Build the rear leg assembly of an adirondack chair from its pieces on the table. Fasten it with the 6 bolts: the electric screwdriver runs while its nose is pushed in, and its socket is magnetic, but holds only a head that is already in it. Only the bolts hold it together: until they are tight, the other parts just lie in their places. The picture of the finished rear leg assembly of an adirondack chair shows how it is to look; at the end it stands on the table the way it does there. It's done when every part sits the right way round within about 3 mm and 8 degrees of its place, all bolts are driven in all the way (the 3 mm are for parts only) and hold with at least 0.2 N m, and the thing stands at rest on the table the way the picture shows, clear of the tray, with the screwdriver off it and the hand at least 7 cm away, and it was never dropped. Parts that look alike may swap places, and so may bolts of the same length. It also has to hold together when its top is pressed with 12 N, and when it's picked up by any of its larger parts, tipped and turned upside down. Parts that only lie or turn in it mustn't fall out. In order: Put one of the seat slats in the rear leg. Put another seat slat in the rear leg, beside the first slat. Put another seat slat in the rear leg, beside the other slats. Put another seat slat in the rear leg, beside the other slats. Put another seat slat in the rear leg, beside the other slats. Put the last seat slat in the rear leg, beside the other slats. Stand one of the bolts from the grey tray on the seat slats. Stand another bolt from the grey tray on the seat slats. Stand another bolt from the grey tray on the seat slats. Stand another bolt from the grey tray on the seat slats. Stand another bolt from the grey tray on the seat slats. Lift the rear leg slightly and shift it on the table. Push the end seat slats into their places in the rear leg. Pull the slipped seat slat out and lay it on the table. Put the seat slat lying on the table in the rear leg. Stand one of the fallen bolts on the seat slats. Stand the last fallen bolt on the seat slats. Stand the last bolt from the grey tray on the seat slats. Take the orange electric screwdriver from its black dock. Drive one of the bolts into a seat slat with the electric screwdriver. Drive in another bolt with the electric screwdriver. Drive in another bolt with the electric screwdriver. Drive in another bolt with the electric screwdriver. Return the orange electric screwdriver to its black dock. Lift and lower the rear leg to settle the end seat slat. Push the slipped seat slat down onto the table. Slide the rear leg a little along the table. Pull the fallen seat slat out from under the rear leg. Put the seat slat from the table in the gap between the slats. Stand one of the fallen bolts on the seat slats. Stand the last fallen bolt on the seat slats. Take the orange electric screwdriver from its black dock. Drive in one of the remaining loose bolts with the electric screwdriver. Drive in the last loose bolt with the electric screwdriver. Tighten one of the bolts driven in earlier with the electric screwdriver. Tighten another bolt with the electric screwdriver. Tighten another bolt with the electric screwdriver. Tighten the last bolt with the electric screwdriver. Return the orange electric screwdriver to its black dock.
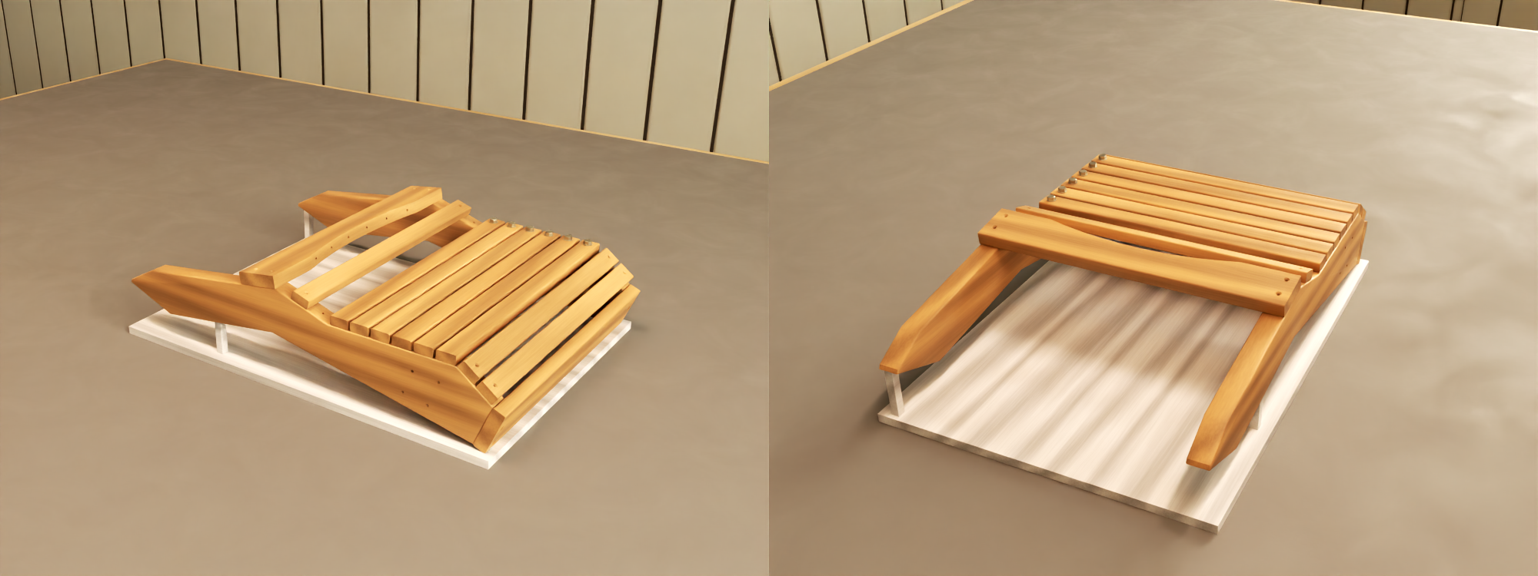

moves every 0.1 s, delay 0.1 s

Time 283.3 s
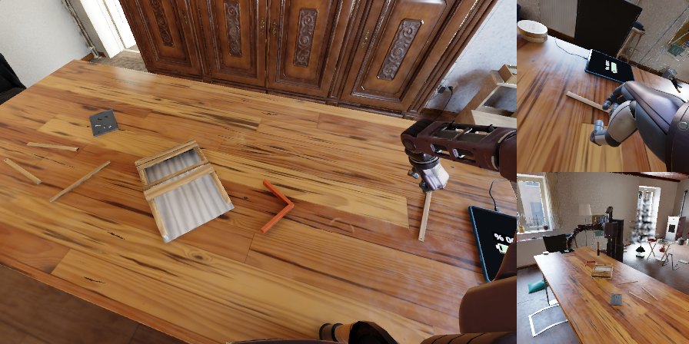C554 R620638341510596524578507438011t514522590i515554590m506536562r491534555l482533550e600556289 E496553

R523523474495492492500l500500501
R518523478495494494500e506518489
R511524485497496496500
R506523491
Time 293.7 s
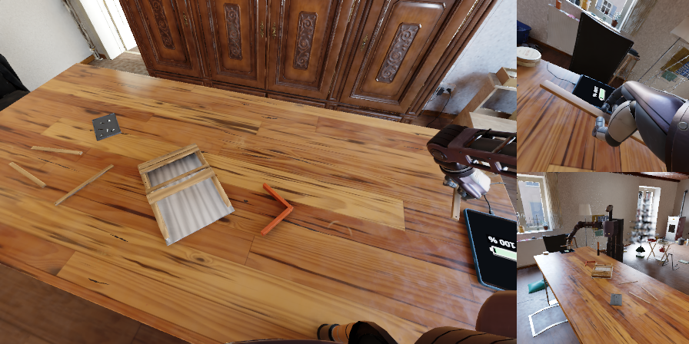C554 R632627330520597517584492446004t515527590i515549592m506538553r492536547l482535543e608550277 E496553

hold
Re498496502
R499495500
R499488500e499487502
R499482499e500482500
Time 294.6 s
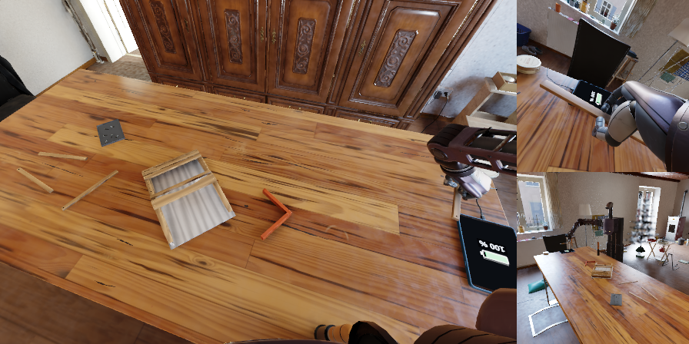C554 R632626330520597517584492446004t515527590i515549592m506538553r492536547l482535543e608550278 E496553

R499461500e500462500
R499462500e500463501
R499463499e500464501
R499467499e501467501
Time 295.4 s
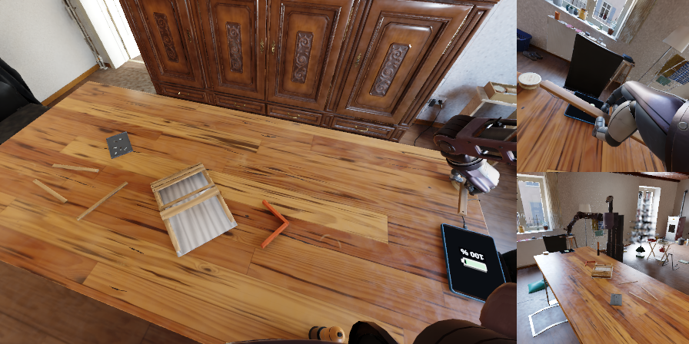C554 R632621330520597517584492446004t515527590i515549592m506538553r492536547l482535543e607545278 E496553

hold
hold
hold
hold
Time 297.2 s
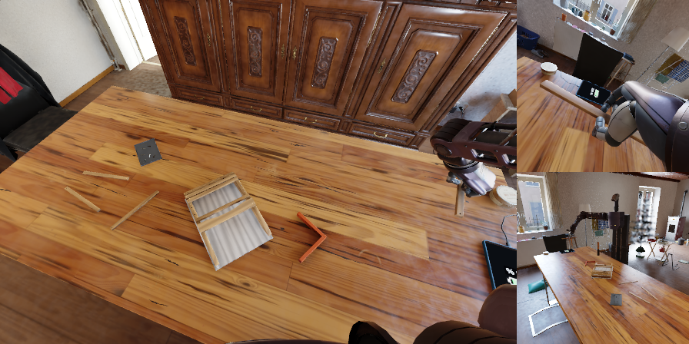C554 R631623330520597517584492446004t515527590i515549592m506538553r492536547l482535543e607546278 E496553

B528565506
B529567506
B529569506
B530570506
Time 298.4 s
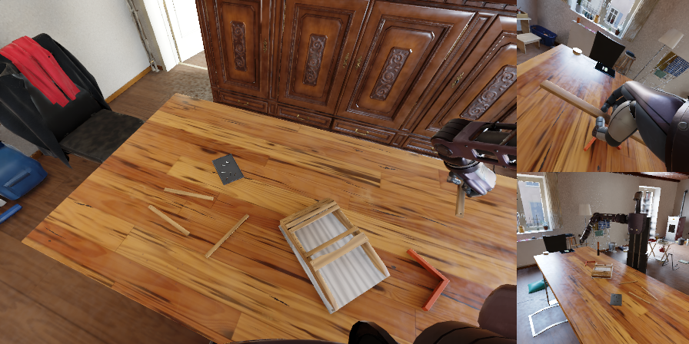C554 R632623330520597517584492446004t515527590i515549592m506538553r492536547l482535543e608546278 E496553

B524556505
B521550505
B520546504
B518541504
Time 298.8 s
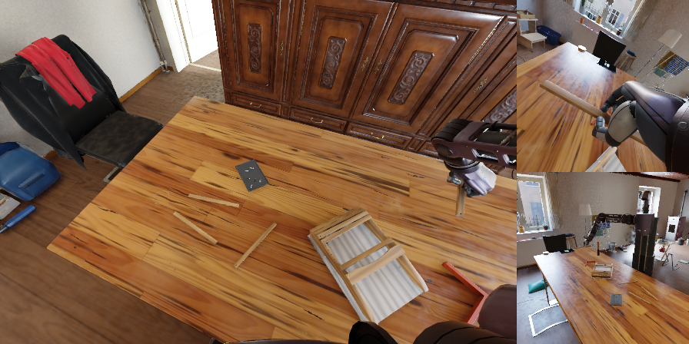C554 R632623330520597517584492446004t515527590i515549592m506538553r492536547l482535543e608546278 E496553

B515536503
B512530503
B510523502
B508517502
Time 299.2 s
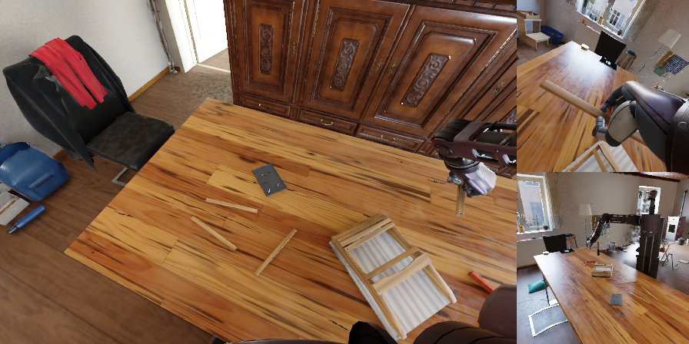C554 R632623330520597517584492446004t515527590i515549592m506538553r492536547l482535543e608546278 E496553

B505511501
hold
hold
hold
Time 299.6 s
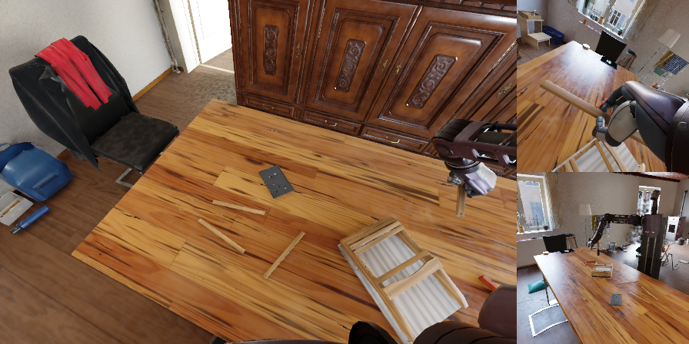C554 R632623330520597517584492446004t515527590i515549592m506538553r492536547l482535543e608546278 E496553

hold
hold
hold
hold
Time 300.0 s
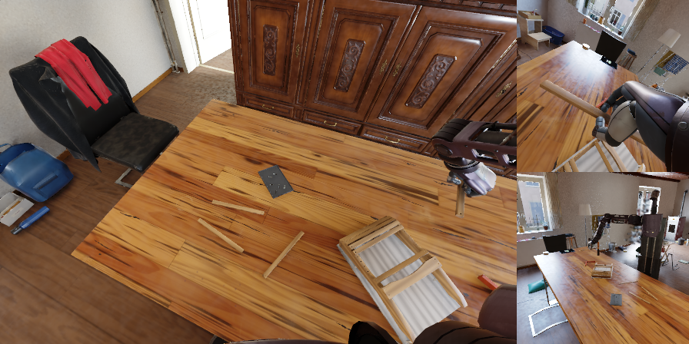C554 R632623330520597517584492446004t515527590i515549592m506538553r492536547l482535543e607546278 E496553

hold
hold
hold
hold
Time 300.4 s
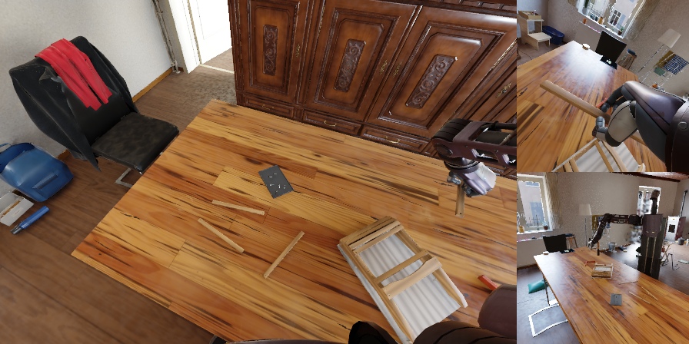C554 R632623330520597517584492446004t515527590i515549592m506538553r492536547l482535543e607546278 E496553

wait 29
R498500499500499501500
R497501499500496502500
R496503498501491504500
R494506497501487506500
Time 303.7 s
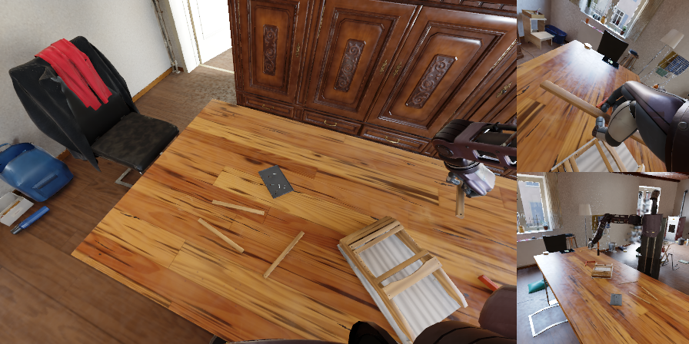C554 R631623330517597517586494449004t515527590i515549592m506538553r492536547l482535543e608546277 E496553

R492508496501482509500
R491509496500477511500
R490509495500475512500e514512468
R490509494499474512500
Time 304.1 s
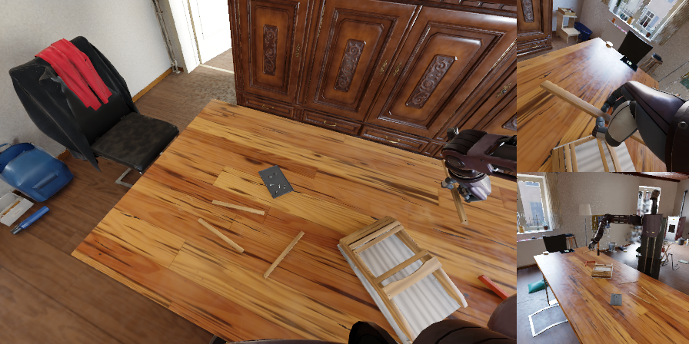C554 R628627328500598520596505473004t515527590i515549592m506538553r492536547l482535543e612547269 E496553

R491509494497473513500
R492508494496473513500
R493508494495473512500
R493507494494473512500
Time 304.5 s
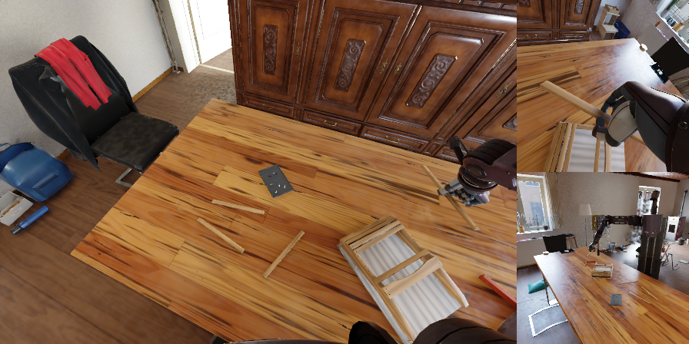C554 R624629326478597512597522507004t515527590i515549592m506538553r492536547l482535543e616551259 E496553

R493506494492472511500
R494506494491472511500
R494506493490471510500
R494505494489470509500
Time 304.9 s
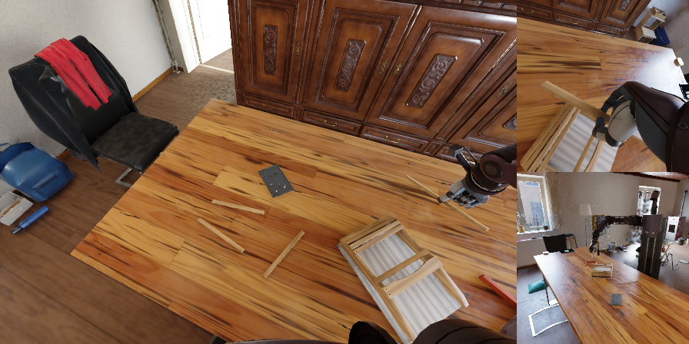C554 R622632323463592490584538538004t515527590i515549592m506538553r492536547l482535543e616552257 E496553

R494505493487469508500e495502518
R494505493486467507500
R495506493484465506500
R495506492481461504500
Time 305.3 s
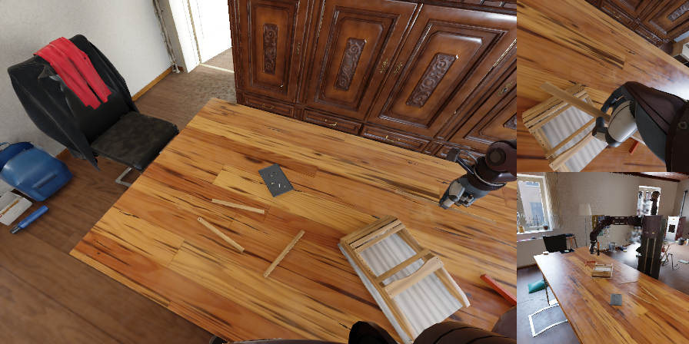C554 R620632319464584459558555561004t515527590i515549592m506538553r492536547l482535543e614551263 E496553

R494507491478456501500e484509534
R494507489475448497500
R495508488473442492500e482514530
R496507490474444489500i501494496
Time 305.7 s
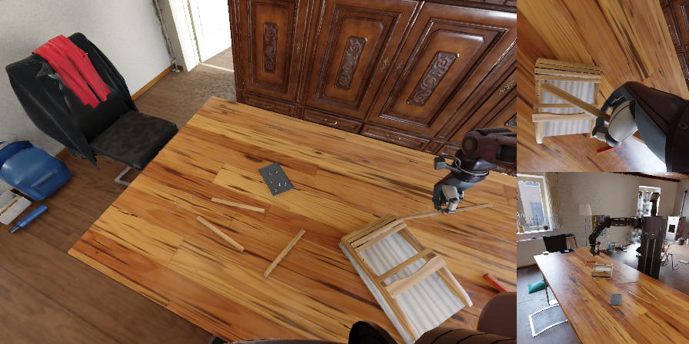C554 R620632314502565424518575564004t515527590i515549592m506538553r492536547l482535543e609551276 E496553

R497507492480453487500e489510514
R499505494487463488500
R499505495491471489500e497508501
R499504496493477491500i501494497
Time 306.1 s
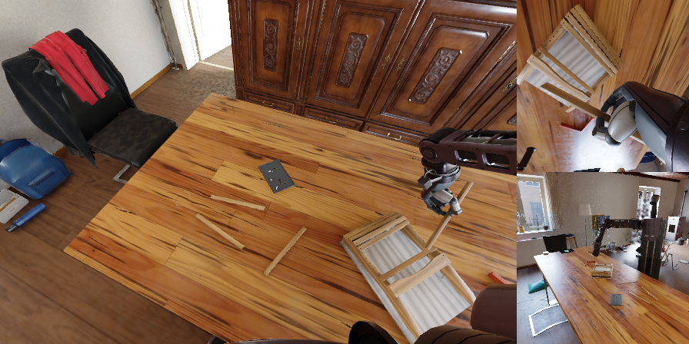C554 R622629311558540429496588547004t515527590i515549591m506538553r492536547l482535543e605549282 E496553

R499503497496483493500
R498502498497488495500e499503498
R498502499499493497500
R499501499499496499500
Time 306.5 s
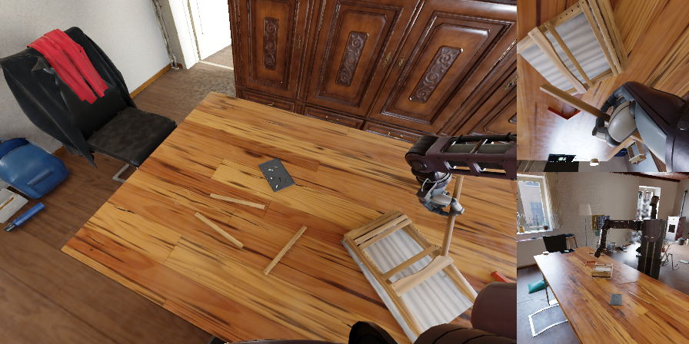C554 R622627311575531442495591541004t515527590i515549591m506538553r492536547l482535543e604547283 E496553

hold
hold
hold
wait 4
R499500499501498501500
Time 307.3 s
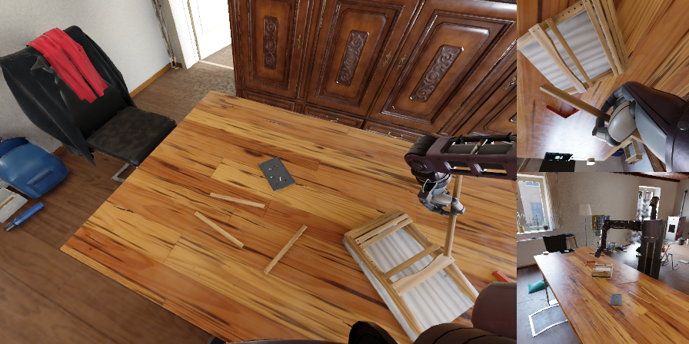C554 R622626311576530443494591540004t515527590i515549591m506538553r492536547l482535543e605547283 E496553

R499501499501494502500
R499502498501489504500
R499504498502483507500
R499505497502478510500t501507497
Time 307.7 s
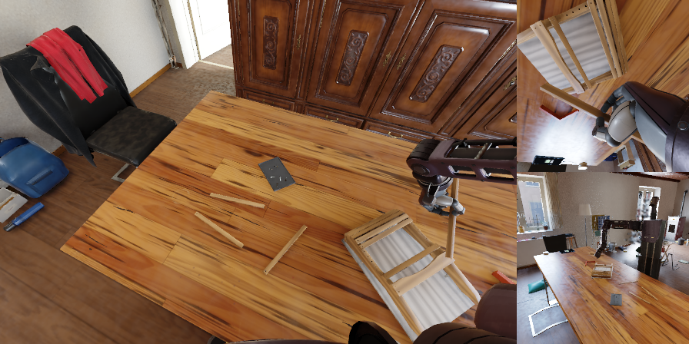C554 R622627311581534451486590540004t515527590i515549591m506538553r492536547l482535543e606547280 E496553

R499507498501474512500
R499507498500471513500
R498508499499470513500e515512464
R498508499497470513500
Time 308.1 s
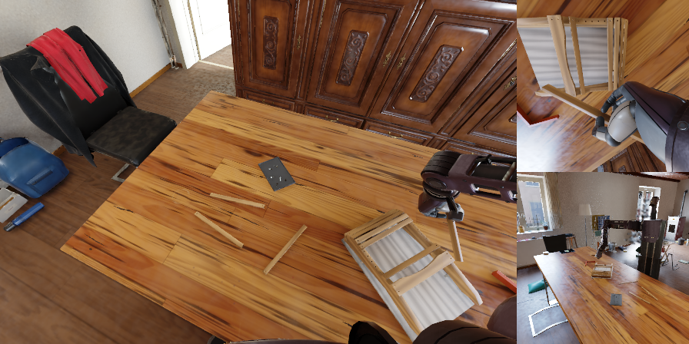C554 R623631312586548482459586531004t515527590i515549591m506538553r492536547l482535543e612548269 E496553

R498508500496471513500
R497508500495471512500t501506497
R497508500494470511500
R497508500493470511500
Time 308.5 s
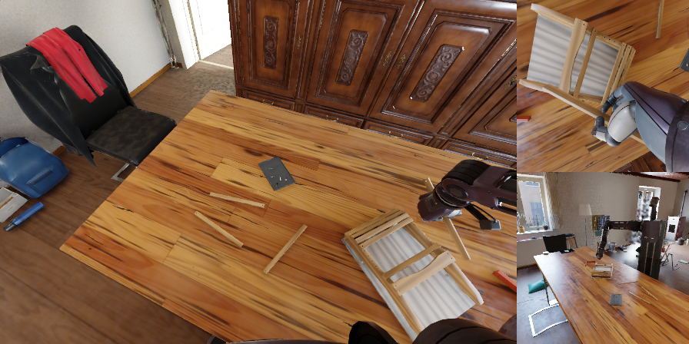C554 R622634313578562511437578506003t515528590i515549591m506538553r492536547l482535543e616552258 E496553

R497508500491470510500
R496509500490469509500
R495510501489468508500
R494510501488467508500t500506497
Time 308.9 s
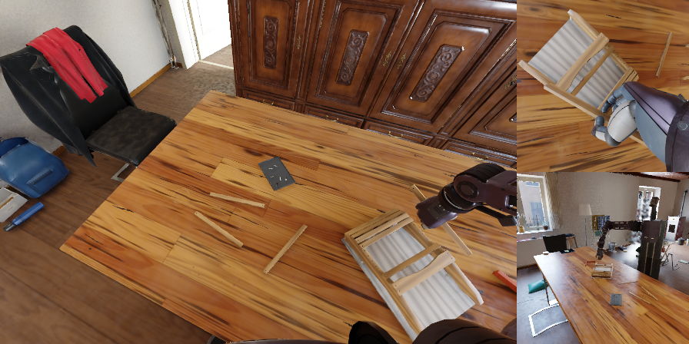C554 R620638314559574532432567470003t516528590i515549591m506538553r492536547l482535543e617553256 E496553

R494511500486466506500
R493512499484463505500e492501524
R492513499483460503500
R489515498480455501500e487507531
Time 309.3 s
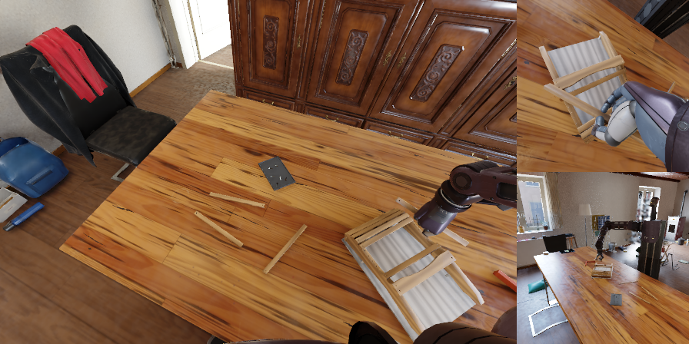C554 R617642315536585539452552430003t516528590i515549591m506538553r492536547l482535543e615551263 E496553

R486519497477448497500
R483523494476444492500e479513538
R482522492479448489500
R484518492485459489500e484513522
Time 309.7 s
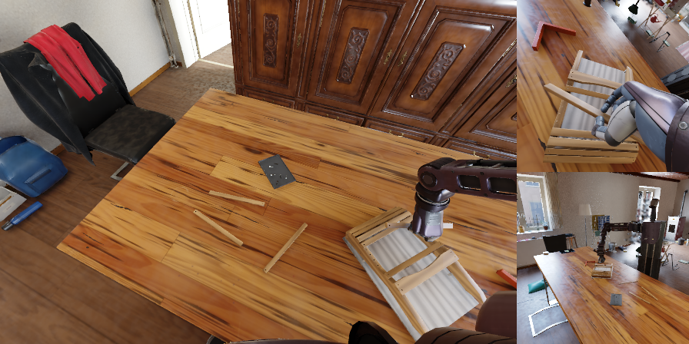C554 R611648313517594529515527405003t516528590i515549591m506538553r492536547l482535543e608552277 E496553

R487512492490471491500
R491509493494480494500
R494507495497486496500
R496503497498492497500
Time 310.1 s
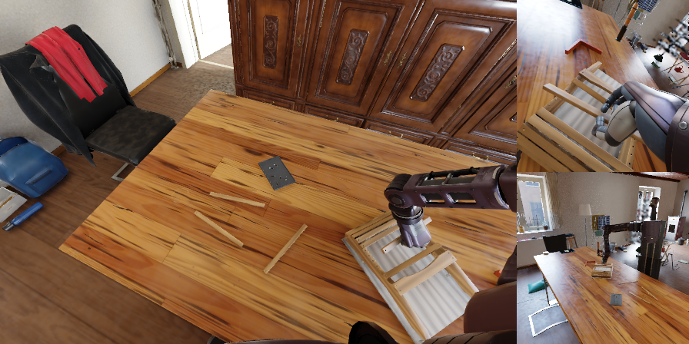C554 R606656310517596523552511415003t515528590i515549591m506538553r492536547l482535543e603558284 E496553

hold
hold
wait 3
R499501500
R498504500
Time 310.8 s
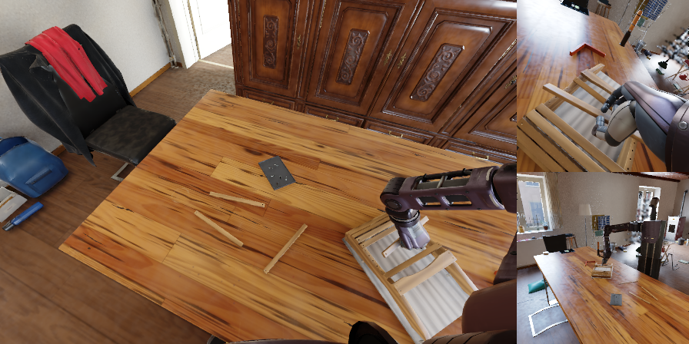C554 R606656310518596523556509418003t515528590i515549591m506538553r492536547l482535543e602559285 E496553

R498508499e500509498
R499513499
R501516498e500516497
R499513500t499505498
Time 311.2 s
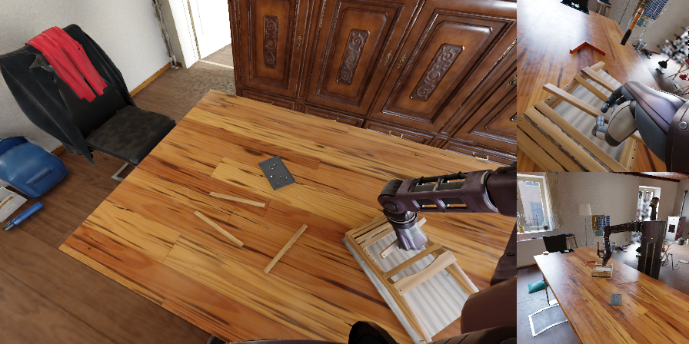C554 R606660310518596522556509417003t515528590i515549591m506538553r492536547l482535543e602562285 E496553

R499507499
hold
hold
hold
